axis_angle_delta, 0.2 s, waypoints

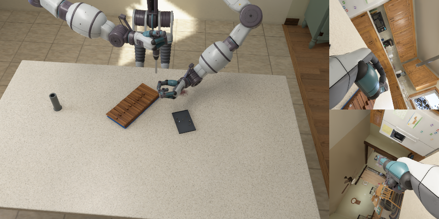R 576 157 513, -38 92 12, 92 38 -2, 0, tips 87 116 98, 32 48 84, 7 45 75. L 606 89 182, 14 -97 18, -99 -13 8, 0, tips 24 -50 132, 28 -64 135, 9 -54 86. Base. Camera 1721 210 1376, -63 -4 -77, -8 100 1

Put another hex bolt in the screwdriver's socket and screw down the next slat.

right position: -0.1 -2.3 0.1; rotation: -0.23 -0.37 0.90 0.9; thumb: -0.4 0.2 0.0; index: 0.1 0.1 -0.4; middle: 0.0 0.2 -0.4
left position: -0.1 0.0 0.0; gripper: 0.1; thumb: 0.0 -0.2 0.0; index: 0.0 0.1 -0.1; middle: 0.0 0.0 0.0
